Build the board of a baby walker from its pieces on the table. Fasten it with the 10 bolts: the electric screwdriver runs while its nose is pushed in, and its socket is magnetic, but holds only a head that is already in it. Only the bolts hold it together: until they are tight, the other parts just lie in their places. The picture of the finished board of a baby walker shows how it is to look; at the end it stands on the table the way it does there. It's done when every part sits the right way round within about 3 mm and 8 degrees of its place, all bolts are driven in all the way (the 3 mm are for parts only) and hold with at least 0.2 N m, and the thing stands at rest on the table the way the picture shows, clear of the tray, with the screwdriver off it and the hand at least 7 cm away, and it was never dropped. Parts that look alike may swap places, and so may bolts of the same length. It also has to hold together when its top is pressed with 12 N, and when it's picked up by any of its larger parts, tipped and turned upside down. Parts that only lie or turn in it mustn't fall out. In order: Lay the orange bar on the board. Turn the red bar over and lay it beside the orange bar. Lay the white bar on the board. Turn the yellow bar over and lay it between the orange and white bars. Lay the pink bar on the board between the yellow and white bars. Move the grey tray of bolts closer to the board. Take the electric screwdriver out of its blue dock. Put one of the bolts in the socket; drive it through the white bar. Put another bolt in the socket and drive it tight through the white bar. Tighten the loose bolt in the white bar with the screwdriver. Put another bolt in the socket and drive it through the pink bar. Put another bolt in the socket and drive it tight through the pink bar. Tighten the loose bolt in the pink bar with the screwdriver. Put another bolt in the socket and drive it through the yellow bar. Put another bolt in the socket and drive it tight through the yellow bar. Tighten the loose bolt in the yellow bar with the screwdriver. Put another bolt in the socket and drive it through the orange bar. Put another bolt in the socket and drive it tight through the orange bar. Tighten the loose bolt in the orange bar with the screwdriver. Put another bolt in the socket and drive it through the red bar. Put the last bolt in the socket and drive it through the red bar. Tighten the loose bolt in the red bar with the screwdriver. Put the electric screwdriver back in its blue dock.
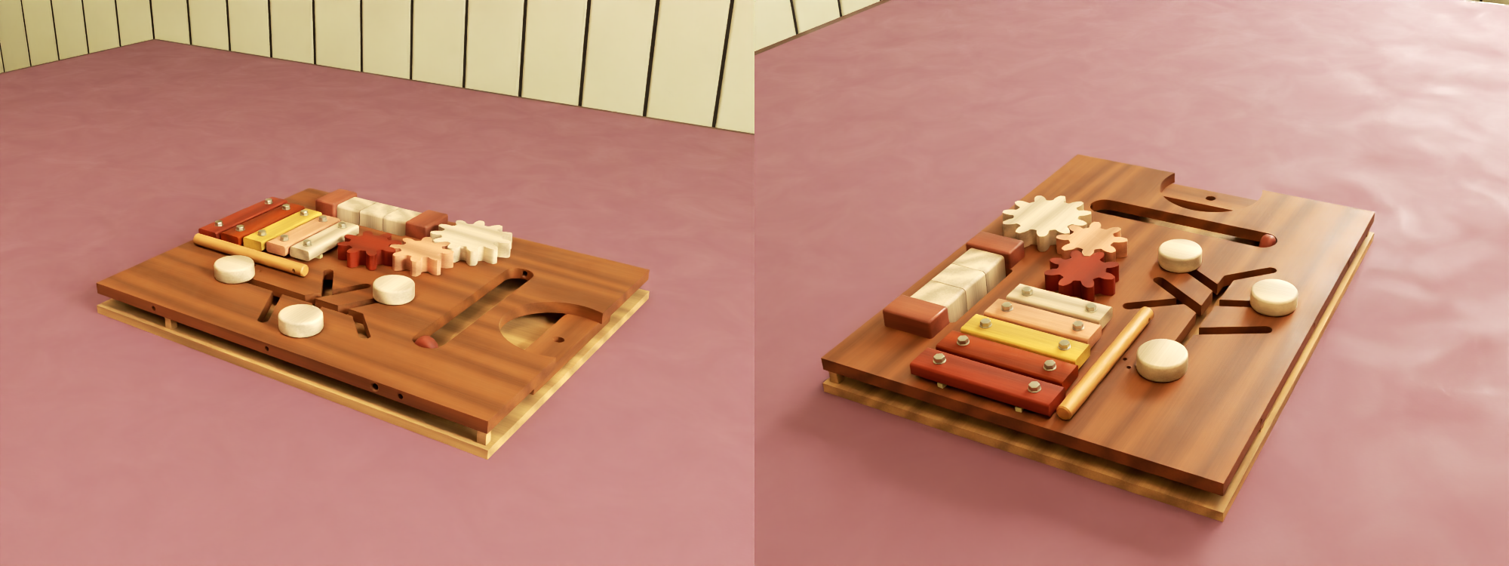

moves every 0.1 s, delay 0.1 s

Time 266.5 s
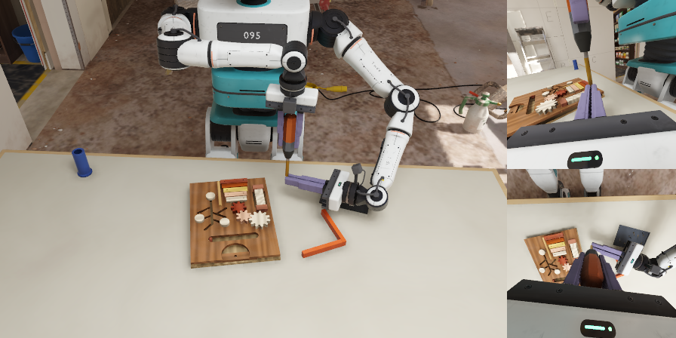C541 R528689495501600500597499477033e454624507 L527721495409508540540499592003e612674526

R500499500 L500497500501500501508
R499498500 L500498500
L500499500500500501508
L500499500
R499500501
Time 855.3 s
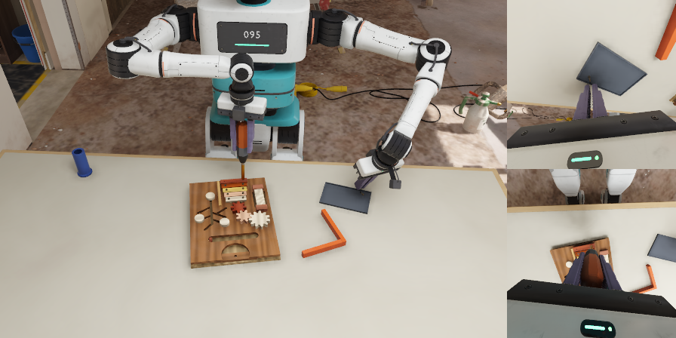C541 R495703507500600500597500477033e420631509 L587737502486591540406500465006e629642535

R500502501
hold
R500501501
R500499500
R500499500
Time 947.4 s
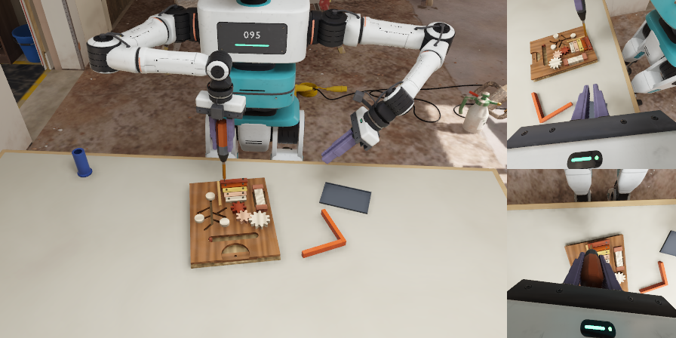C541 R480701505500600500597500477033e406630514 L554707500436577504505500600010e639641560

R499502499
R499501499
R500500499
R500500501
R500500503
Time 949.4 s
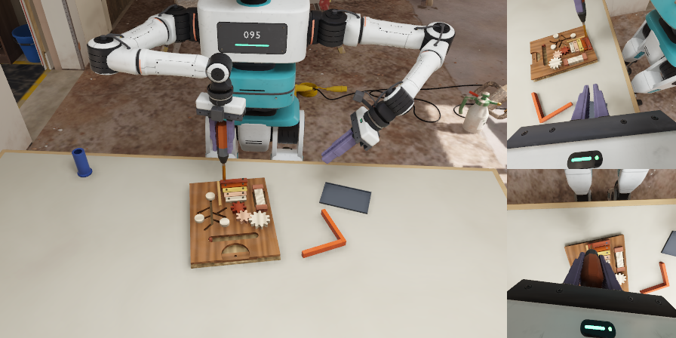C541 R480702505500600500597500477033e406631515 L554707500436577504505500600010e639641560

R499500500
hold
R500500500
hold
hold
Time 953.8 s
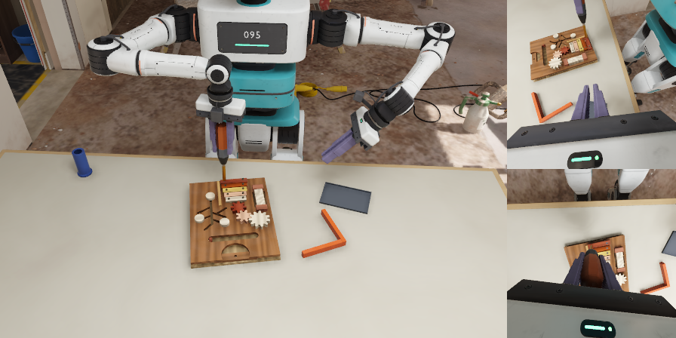C541 R480703505500600500597500477033e406632515 L554706500436577504505500600010e639641560

R500503500
hold
hold
hold
R500503500
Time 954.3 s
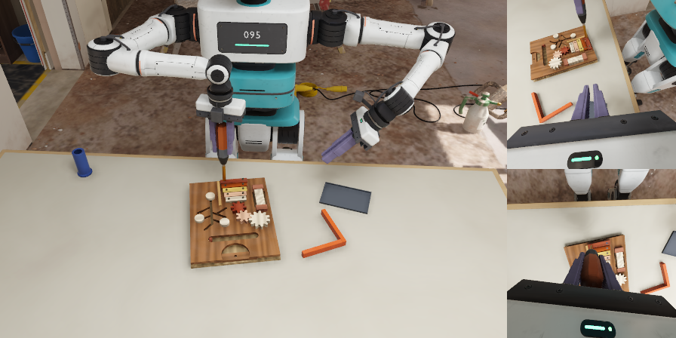C541 R480703505500600500597500477033e406632514 L554706500436577504505500600010e639641560

hold
hold
R500503500
hold
hold
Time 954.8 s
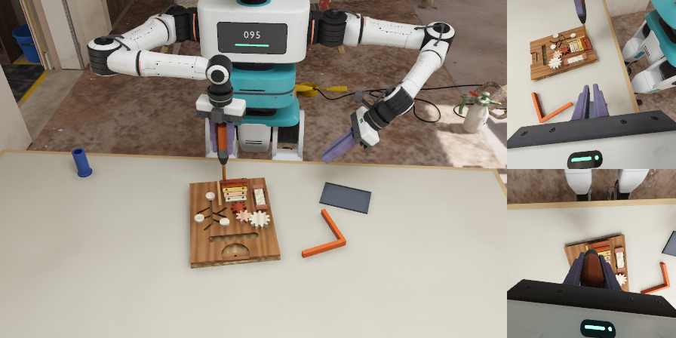C541 R480703505500600500597500477033e406632514 L554706500436577504505500600010e639641560

hold
R500504501
hold
hold
R500503500
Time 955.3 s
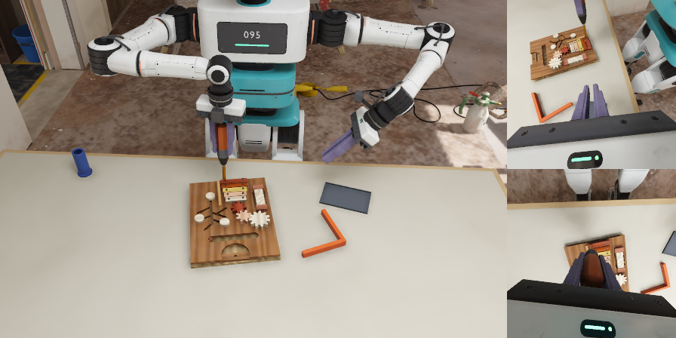C541 R480704505500600500597500477033e406632514 L554706500436577504505500600010e639641560

hold
hold
R500504500
hold
hold
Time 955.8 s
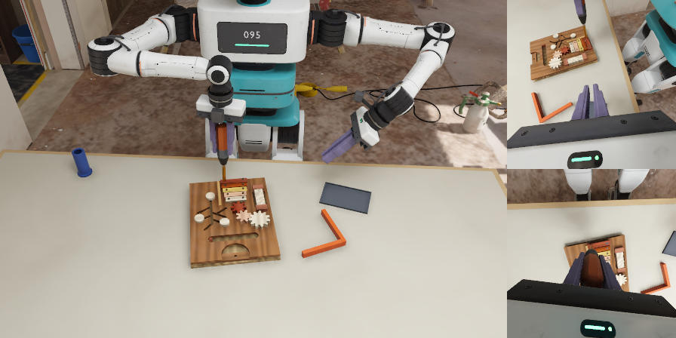C541 R480704505500600500597500477033e406632514 L554706500436577504505500600010e639641560

hold
hold
R500504500
hold
hold
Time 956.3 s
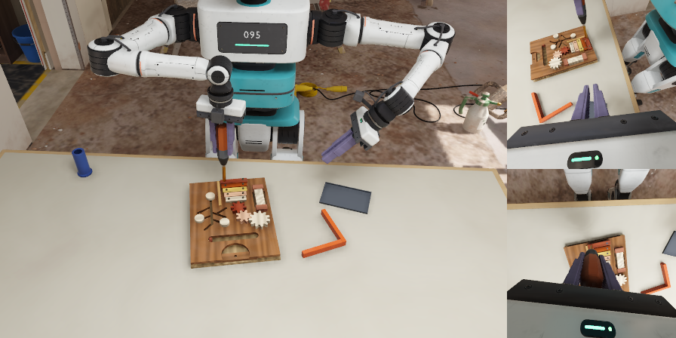C541 R480704505500600500597500477033e406632514 L554706500436577504505500600010e639641560

hold
hold
hold
hold
hold
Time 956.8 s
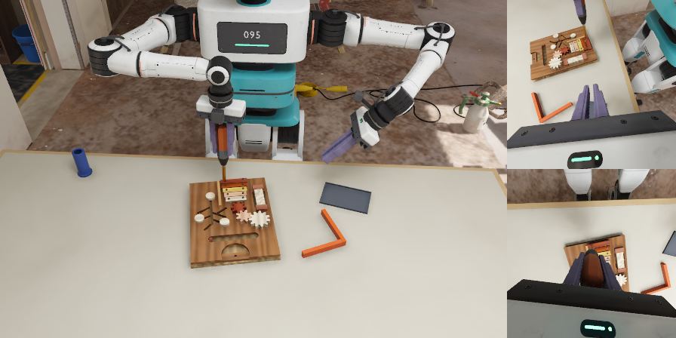C541 R480704505500600500597500477033e406632514 L554706500436577504505500600010e639641560

hold
hold
hold
hold
hold
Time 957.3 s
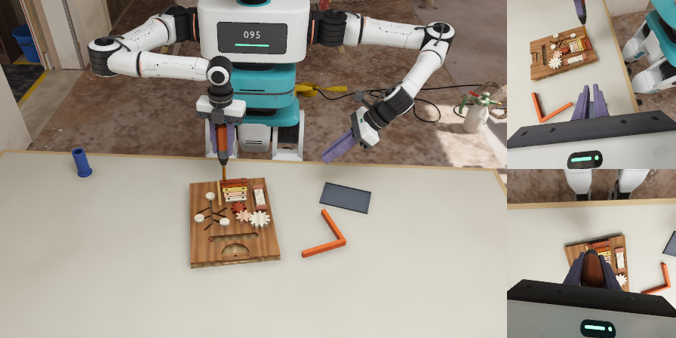C541 R480704505500600500597500478033e406632514 L554706500436577504505500600010e639641560

hold
hold
hold
hold
hold
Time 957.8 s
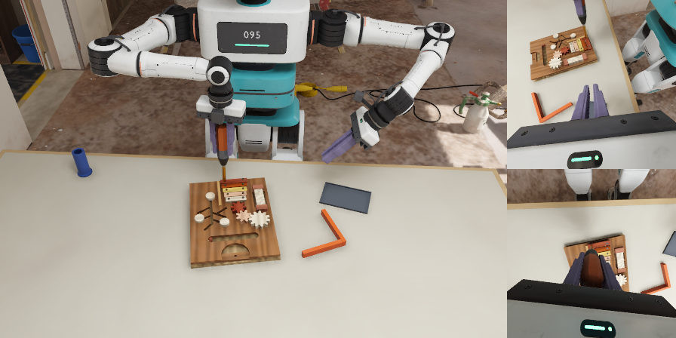C541 R480704505500600500597500477033e406632514 L554706500436577504505500600010e639641560

hold
hold
hold
hold
hold
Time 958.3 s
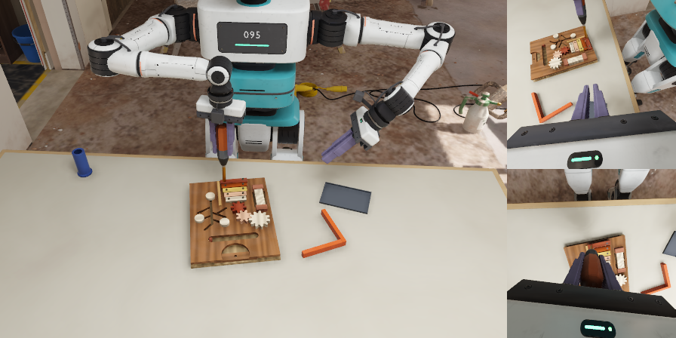C541 R480704505500600500597500477033e406632514 L554706500436577504505500600010e639641560

hold
hold
hold
hold
hold
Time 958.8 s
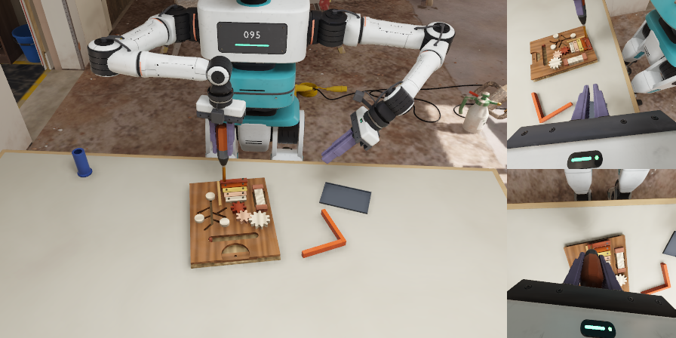C541 R480704505500600500597500477033e406632514 L554706500436577504505500600010e639641560

hold
hold
hold
hold
hold
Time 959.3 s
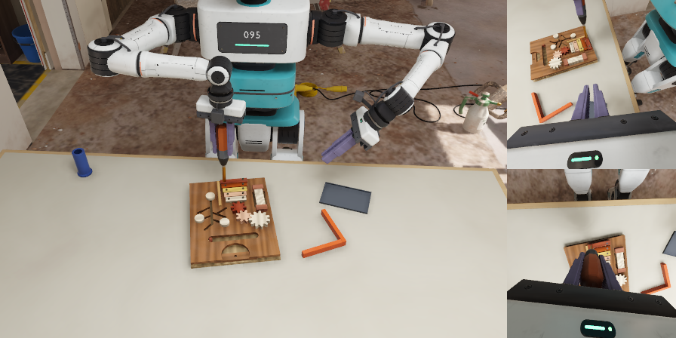C541 R480704505500600500597500477033e406632514 L554706500436577504505500600010e639641560

hold
hold
hold
hold
hold
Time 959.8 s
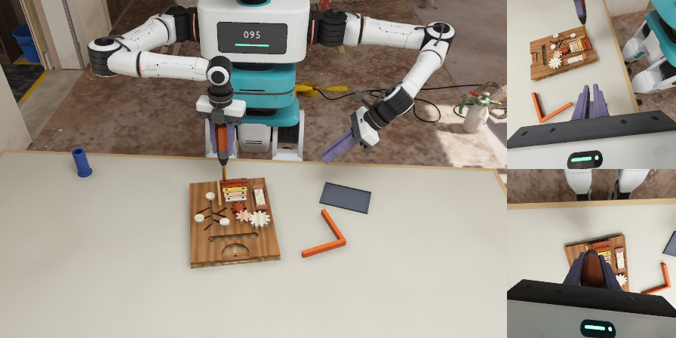C541 R480704505500600500597500477033e406632514 L554706500436577504505500600010e639641560

hold
hold
hold
hold
hold
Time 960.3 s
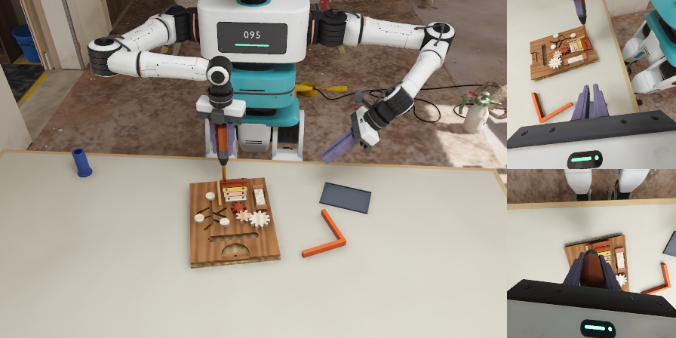C541 R480704505500600500597500477033e406632514 L554706500436577504505500600010e639641560

hold
hold
hold
hold
hold
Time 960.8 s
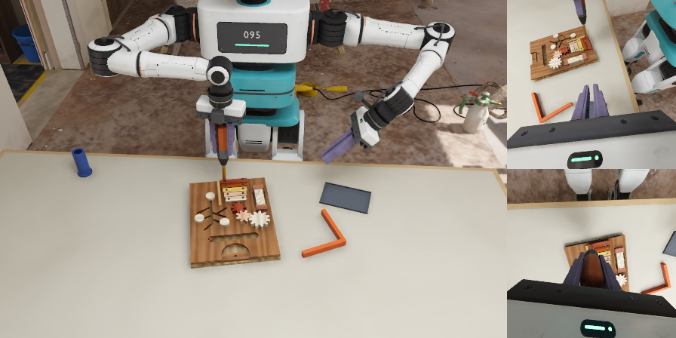C541 R480704505500600500597500477033e406632514 L554706500436577504505500600010e639641560

hold
hold
hold
hold
hold
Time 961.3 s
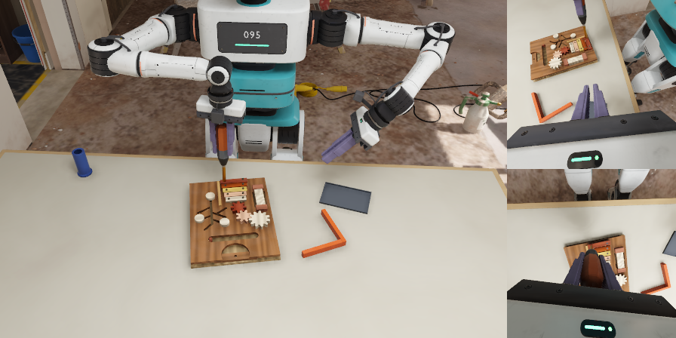C541 R480704505500600500597500477033e406632514 L554706500436577504505500600010e639641560

hold
hold
hold
hold
hold
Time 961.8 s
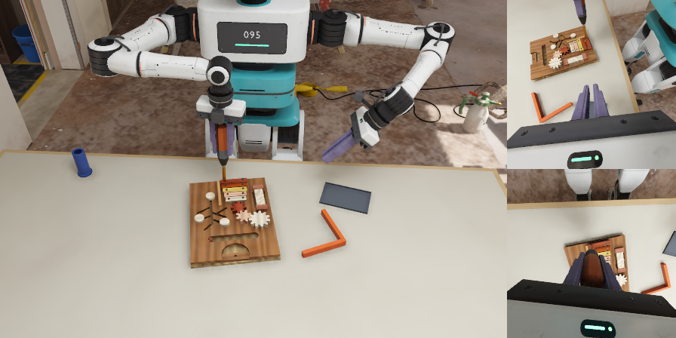C541 R480704505500600500597500477033e406632514 L554706500436577504505500600010e639641560

hold
hold
hold
R500501500
R500500500
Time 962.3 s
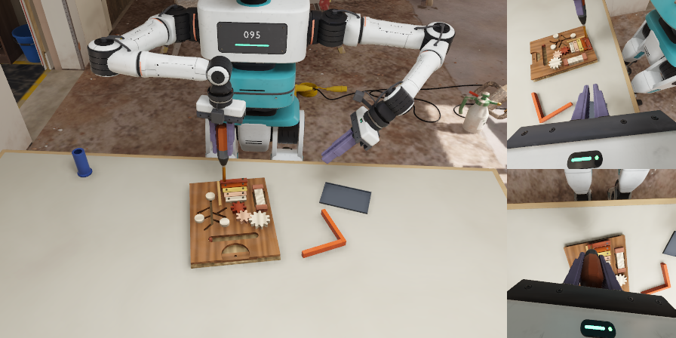C541 R480704505500600500597500477033e406632514 L554706500436577504505500600010e639641560

R499499500
R499499500500499500500
R500499500500497500500
R500499500500497500500
R500498500500498500500
